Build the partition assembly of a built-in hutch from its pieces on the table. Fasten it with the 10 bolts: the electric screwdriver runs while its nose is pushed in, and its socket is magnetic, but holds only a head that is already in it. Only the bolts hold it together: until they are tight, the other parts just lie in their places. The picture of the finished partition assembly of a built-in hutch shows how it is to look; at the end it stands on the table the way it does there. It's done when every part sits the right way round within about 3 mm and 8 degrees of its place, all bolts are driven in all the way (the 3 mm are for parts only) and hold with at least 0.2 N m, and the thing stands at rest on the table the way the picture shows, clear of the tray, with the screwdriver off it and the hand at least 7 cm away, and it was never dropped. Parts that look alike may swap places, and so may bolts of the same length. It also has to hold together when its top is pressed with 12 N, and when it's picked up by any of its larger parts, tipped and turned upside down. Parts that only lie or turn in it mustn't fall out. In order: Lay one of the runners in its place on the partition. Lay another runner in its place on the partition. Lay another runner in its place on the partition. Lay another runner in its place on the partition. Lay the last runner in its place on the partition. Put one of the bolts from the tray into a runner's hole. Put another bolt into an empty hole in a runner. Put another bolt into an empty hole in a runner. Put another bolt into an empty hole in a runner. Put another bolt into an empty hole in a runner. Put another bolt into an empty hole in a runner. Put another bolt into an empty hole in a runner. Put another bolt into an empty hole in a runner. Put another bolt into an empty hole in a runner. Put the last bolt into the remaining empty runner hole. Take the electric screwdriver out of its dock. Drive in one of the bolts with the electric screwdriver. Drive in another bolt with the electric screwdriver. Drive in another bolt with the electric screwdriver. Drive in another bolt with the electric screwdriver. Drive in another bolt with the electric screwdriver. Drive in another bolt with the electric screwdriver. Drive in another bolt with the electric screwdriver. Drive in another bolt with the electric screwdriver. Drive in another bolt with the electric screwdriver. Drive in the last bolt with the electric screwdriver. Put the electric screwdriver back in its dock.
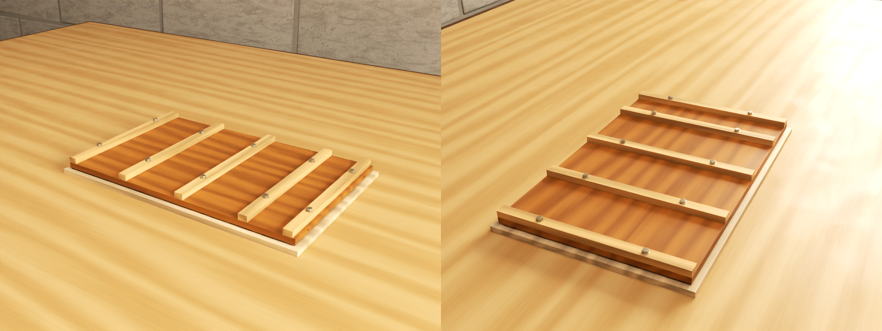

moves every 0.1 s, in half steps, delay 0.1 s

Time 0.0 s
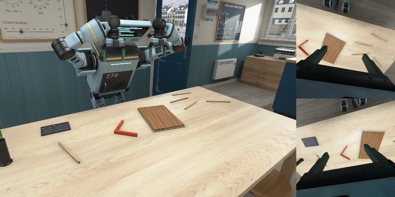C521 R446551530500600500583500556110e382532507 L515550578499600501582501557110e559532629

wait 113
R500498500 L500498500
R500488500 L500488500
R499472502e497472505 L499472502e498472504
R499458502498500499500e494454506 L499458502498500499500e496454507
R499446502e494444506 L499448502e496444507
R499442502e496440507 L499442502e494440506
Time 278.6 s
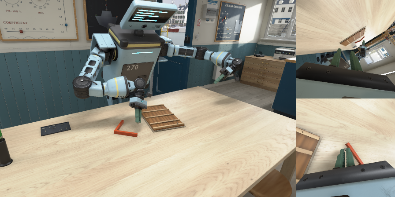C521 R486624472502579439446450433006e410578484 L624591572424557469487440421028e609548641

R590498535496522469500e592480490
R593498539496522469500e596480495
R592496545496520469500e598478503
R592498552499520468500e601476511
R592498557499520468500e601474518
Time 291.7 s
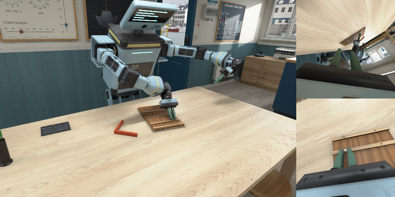C521 R539633502524568430406498466013e471565495 L623591572424557469487440421028e609548641

R498476499e506470494
R490466493503504499517e504454488
R471464482505510498500
R449468472510514499500
R428480461513520498500e437482457
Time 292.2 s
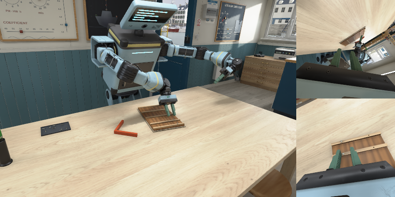C521 R535625499521570431404500471030e470558492 L624591573424557469487440421028e609548641

R412490453514524499500
R403500452514526499500
R401502456513528498500e415496463
R402504459512530499500
R402502459512530499500
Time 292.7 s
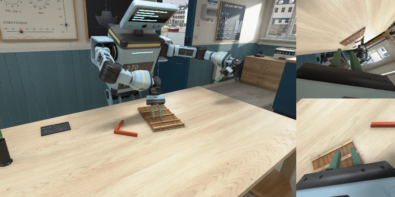C521 R510624487507578437400504494030e449555480 L623591572424557469487440421028e609548641

R402502463512530499500e412494482
R402502467511530501500
R404504471508530502500
R402506475508530502500e420494498
R398504479505530503500
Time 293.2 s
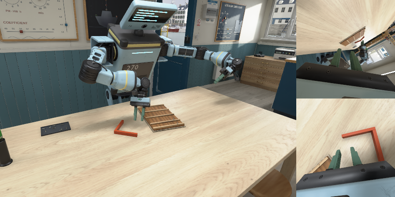C521 R483624478490583446403504523030e425554476 L624591572424557469487440421028e609548641

R397502481505530503500
R400502483504532505500
R399502484504532505500e424490514
R398502491503530504500
R397500497500530504500
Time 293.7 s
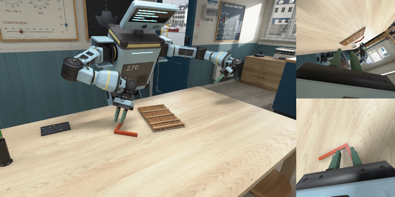C521 R455625473473585455413499550030e402552478 L624591572424557469487440421028e609549641

R398500500501532507500
R399502502501530507500
R397502506498530508500e431488535
R394502511496530507500
R395502514496530507500
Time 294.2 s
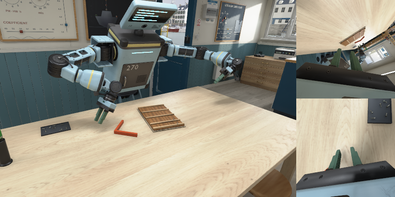C521 R427625474457583464432496573030e381550486 L624591572424557469487440421028e609548641

R396504517495530509500
R397500517494530511500
R396498521494530511500
R397498526493528510500
R397500531492526511500
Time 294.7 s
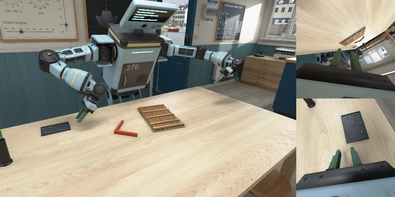C521 R397625479442577475455495589030e363547499 L624591572424557469487440421028e609548641

R402506531492526511500
R411514530492524511500e466494546
R434522521493516510500
R458526511494510506500
R479526505
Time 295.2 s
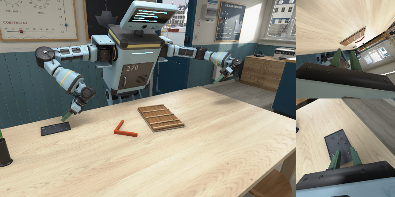C521 R375629486430570482474499597030e353545511 L623591573424557469487440421028e609549641

R493524501500502500500
R499516502
hold
R500502500
hold
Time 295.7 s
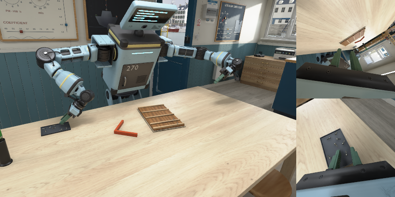C521 R373633487430569483476500597030e354546510 L623591572424557469487440421028e609549641

hold
hold
hold
hold
hold
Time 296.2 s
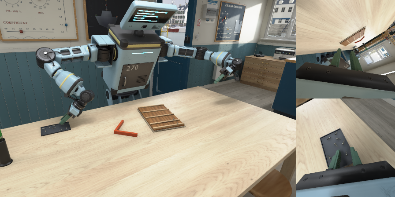C521 R373633486430569483476499597030e354546510 L623591572424557469487440421028e609549641

hold
hold
hold
hold
hold
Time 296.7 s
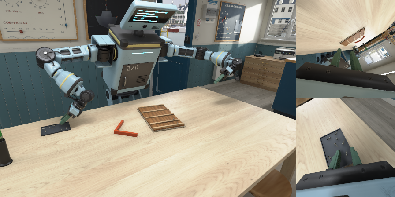C521 R373633486430569483476499597030e354546510 L623591572424557469487440421028e609549641

hold
hold
hold
hold
hold
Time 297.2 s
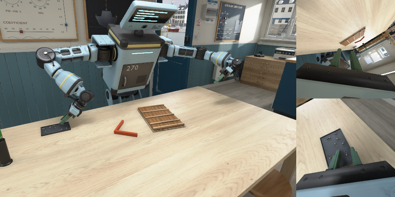C521 R373633486430569483476500597030e354546510 L623591572424557469487440421028e609549641

hold
hold
hold
hold
hold
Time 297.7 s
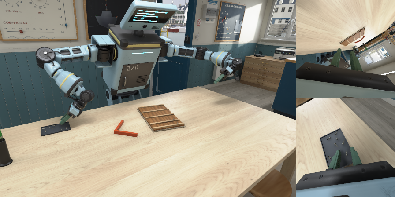C521 R373633486430569483476500597030e354546510 L623591572424557469487440421028e609549641

hold
hold
hold
hold
hold
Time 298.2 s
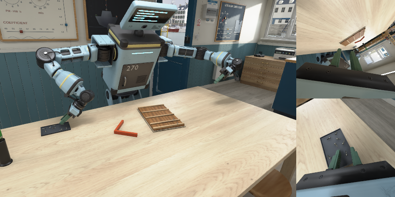C521 R373633486430569483476499597030e354546510 L623591572424557469487440421028e609549641

hold
hold
hold
hold
hold
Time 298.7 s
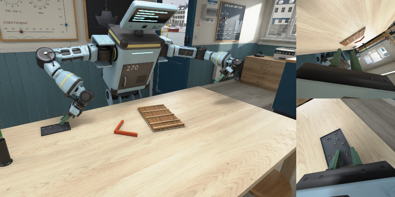C521 R373633486430569483476499597030e354546510 L623591572424557469487440421028e609549641

R500500500500500500483
R500504500
R501508498
R501510498
R502510501
